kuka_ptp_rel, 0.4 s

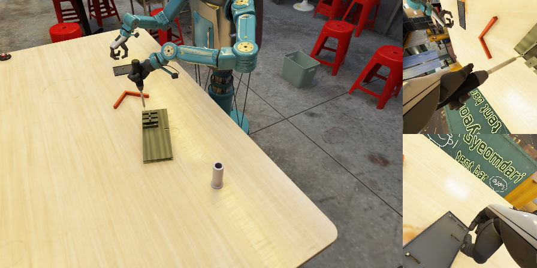R joints 30 32 -21 108 23 -78 34, 546 -252 51, 2 10 -99, 100 -8 1, 3, tips 18 33 106, 18 60 108, 6 43 74. L joints 81 60 -78 107 44 -34 -38, 642 257 211, 84 27 -48, -22 96 15, 0, tips 67 -96 78, 21 -32 74, 4 -29 65. Torso joints 256. Base. Camera 839 1181 833, -36 -61 -71, -87 50 1

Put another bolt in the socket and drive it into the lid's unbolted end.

R: PTP_REL {A1 -0.68, A2 -0.93, A3 -2.63, A4 -0.97, A5 -6.10, A6 0.52, A7 1.01}
R: GRIP(3.1)
L: PTP_REL {A1 0.07, A2 -0.14, A3 -0.14, A4 -0.10, A5 -0.02, A6 -0.28, A7 -0.15}
